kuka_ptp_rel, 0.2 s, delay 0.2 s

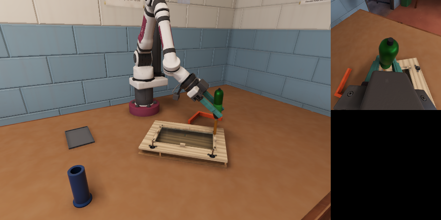R joints 7 28 124 -70 -45 67, 448 100 149, 51 57 -65, 58 -78 -23, 31. Camera 873 -397 426, -78 48 -40, 52 86 2

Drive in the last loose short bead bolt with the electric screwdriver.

PTP_REL {A1 1.51, A2 1.66, A3 -1.83, A4 -1.67, A5 -2.81, A6 3.91}
GRIP(0.0)
